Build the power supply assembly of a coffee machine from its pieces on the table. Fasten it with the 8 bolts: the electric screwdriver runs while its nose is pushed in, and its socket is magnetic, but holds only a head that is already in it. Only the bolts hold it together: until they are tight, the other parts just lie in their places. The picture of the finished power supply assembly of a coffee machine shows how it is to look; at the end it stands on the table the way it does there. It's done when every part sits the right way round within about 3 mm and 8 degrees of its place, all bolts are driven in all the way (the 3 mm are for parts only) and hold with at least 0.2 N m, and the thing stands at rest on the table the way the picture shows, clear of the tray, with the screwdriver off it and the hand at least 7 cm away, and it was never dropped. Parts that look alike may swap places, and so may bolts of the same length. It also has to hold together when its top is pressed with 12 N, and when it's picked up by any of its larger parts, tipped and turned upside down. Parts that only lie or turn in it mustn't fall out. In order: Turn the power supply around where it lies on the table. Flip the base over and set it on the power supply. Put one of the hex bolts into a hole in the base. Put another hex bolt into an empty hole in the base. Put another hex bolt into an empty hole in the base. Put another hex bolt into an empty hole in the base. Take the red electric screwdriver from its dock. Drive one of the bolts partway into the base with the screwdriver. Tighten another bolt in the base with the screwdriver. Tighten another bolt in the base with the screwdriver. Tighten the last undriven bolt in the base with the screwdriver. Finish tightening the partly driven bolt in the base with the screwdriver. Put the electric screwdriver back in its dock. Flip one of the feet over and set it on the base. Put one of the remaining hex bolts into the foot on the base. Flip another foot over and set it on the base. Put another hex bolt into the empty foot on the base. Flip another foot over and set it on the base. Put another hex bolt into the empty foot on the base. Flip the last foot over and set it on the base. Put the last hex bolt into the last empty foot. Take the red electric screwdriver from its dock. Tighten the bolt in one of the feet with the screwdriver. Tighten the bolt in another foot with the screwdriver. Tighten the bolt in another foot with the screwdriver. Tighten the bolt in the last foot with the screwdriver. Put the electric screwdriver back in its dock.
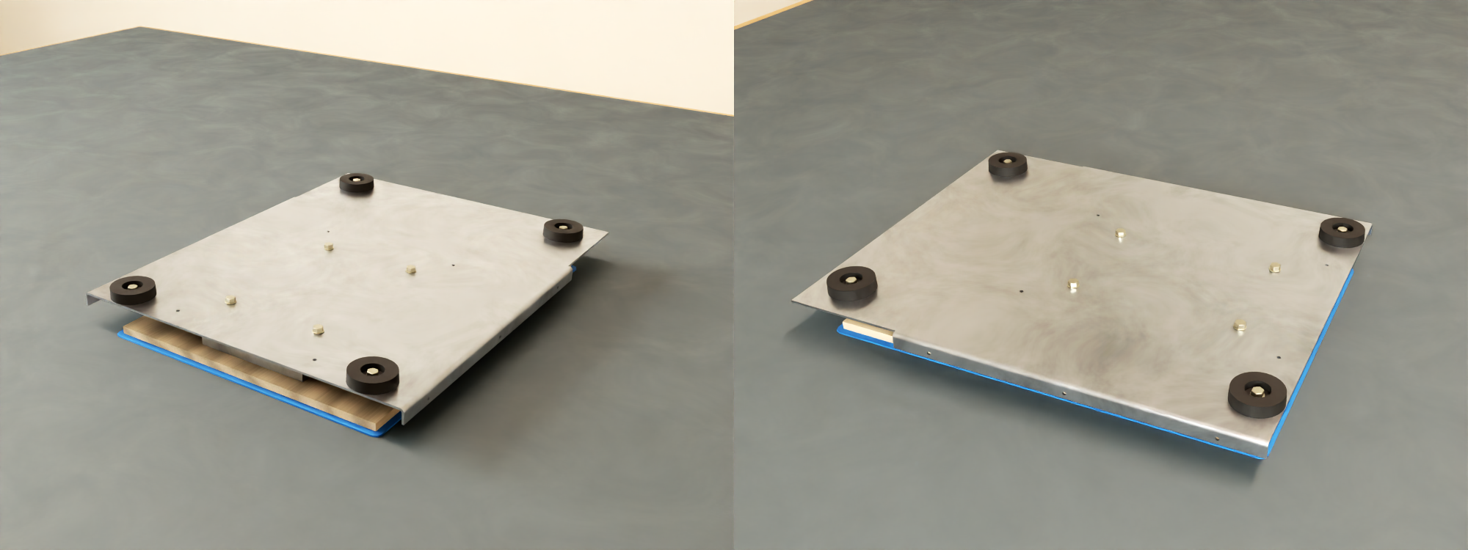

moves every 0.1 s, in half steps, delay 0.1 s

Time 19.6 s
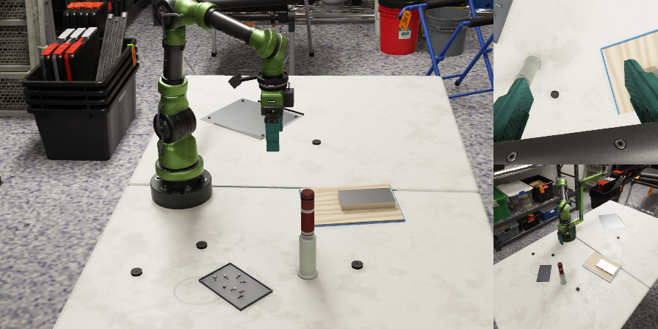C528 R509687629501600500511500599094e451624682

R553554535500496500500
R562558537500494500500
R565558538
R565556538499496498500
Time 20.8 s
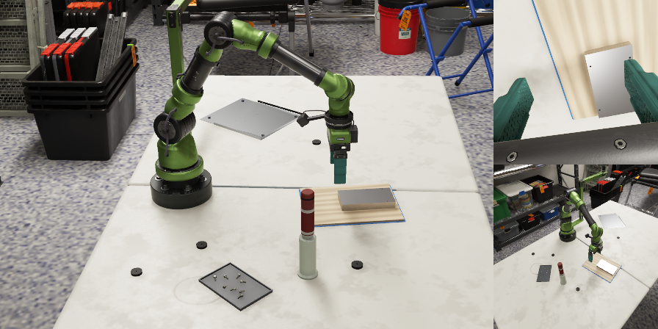C528 R549725654500600501501499600094e481635672

R565558540499494498500
R560554537499496498500
R544546525499498498500
R525538514499498498500
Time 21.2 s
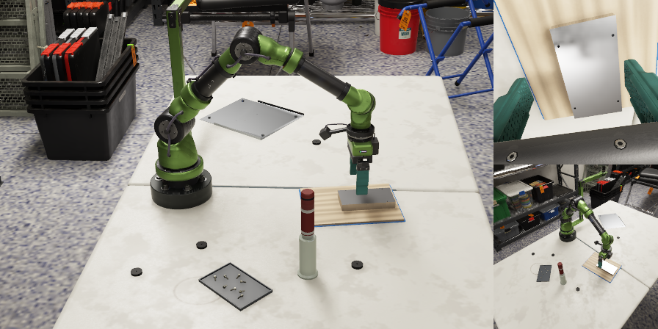C528 R563738662500600501498499600094e495645673

R510528506
R502518501
R500510500
hold
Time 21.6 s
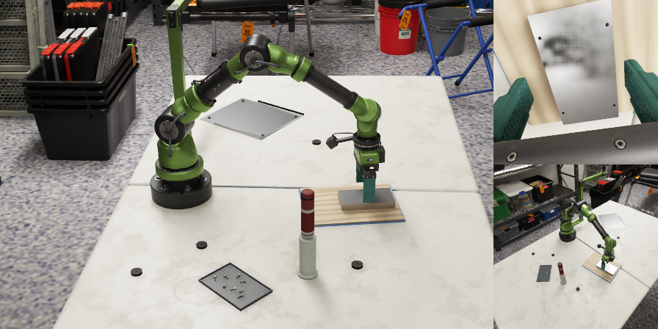C528 R567744664501600500497500600094e499649673

hold
hold
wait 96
R500498500
R500488500
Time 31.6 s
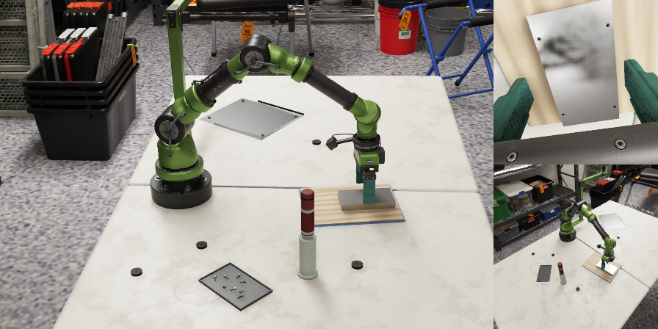C528 R567745664501600500497500600094e499649673

R500478500
R500468500
R500468500
R500490500
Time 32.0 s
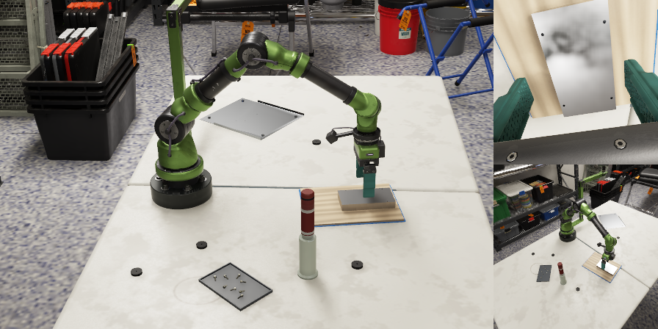C528 R567739664501600500497500600094e498647673

R499514502
R496520501
R498518501
R499520498
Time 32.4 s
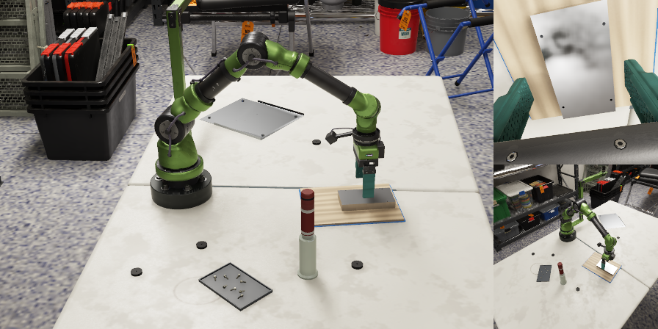C528 R566742665501600500497500600094e498647673

R500522500
R500516500
R500506500
hold
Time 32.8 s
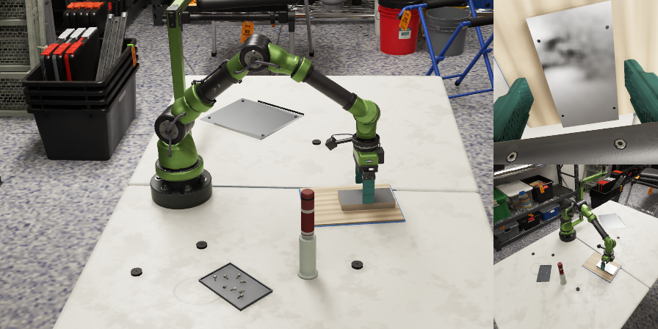C528 R566745665501600501497500600094e499648673

hold
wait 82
R500494500
R502482499
R502472499
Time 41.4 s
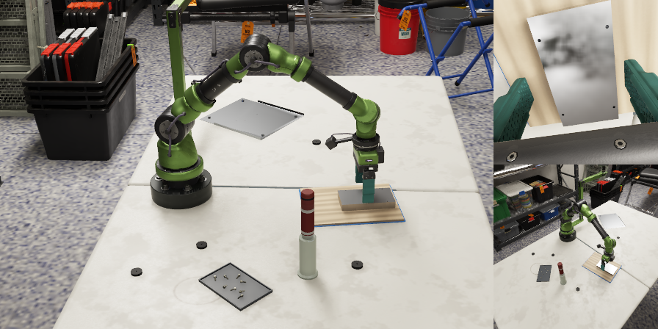C528 R566744665501600500497500600094e499648673

R500468500
R498476501
R499498502
R499516502
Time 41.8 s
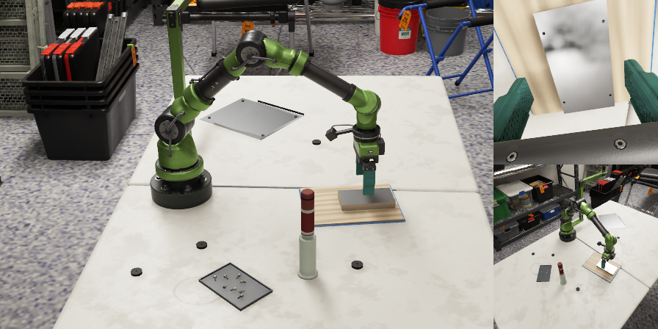C528 R567738665501600500497500600094e497646674

R501522502
R502520499
R499522498
R499520498
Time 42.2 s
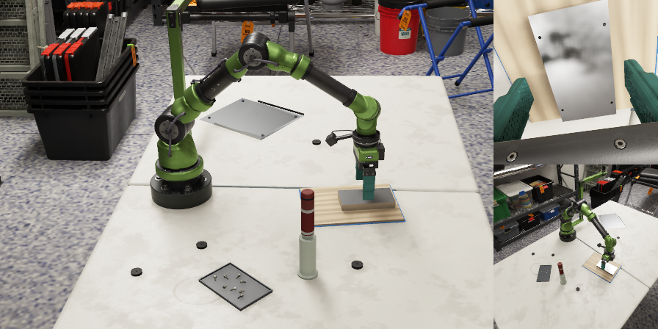C528 R567743665501600500497500600094e498648673

hold
R500502500
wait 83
R500494500
R498484501
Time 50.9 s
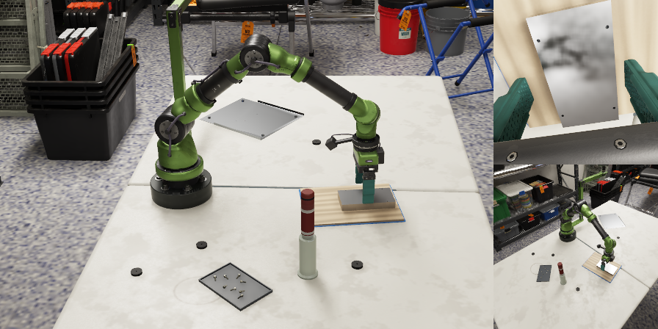C528 R566745665501600500497500600094e499649673

R499472498
R500466500
R500474500
R501498502
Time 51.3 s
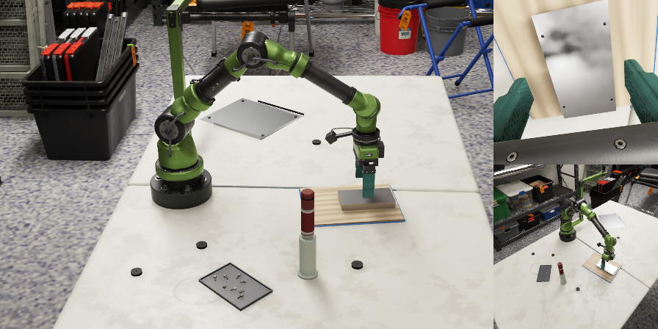C528 R566739665501600500497500600094e497646674

R501516502
R498520501
R499518498
R502522499
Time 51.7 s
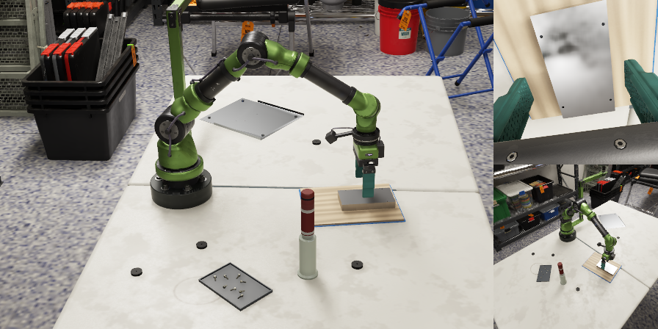C528 R566741665501600500497500600094e498647674

R502520499
R500510500
hold
hold
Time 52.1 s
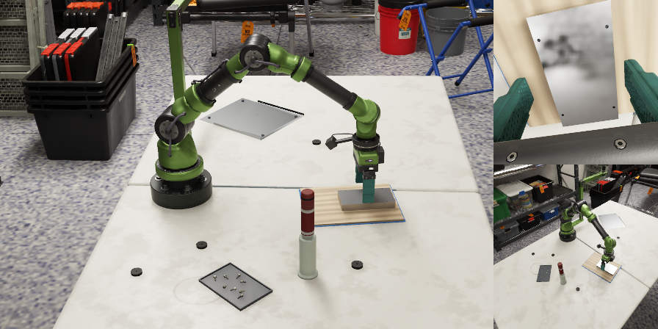C528 R566745665501600500497500600094e499648673

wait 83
R500498500
R500490500
R502478499
R500468500
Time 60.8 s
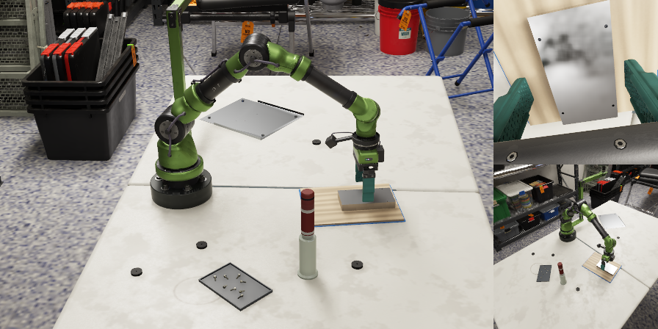C528 R566743665501600500497500600094e499648673

R498466501
R501486502
R501512502
R500522500
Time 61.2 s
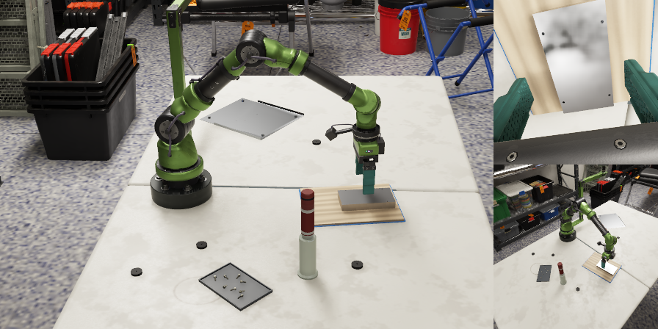C528 R567738665501600500497500600094e497646674

R499520498
R499520498
R499524498
R502516499500498500500
